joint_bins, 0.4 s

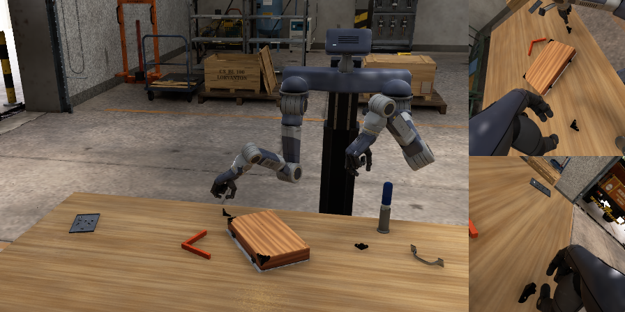R joints 11 14 18 105 -37 -97 51, 366 -461 73, 0 0 -100, -3 -100 0, 6, tips 17 31 106, 18 62 108, 6 43 75, -10 40 66, -22 39 60. L joints 11 74 -38 80 63 -115 -23, 499 72 300, -6 29 -95, -29 91 30, 29, tips 15 -25 124, 24 -68 126, 7 -69 125, -10 -40 66, -21 -39 60. Torso joints 557. Base. Camera 2110 -29 946, -91 -20 -35, -21 98 -1

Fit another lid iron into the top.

127 114 129 112 133 152 146 16 128 128 128 128 128 128 128 128 128 128 128 128 128 128 128 128 128 128 128 128 128 128 76 128 128 128 128 128 128 128 128 128 128 128 128 128 128 128 128 128 128 128
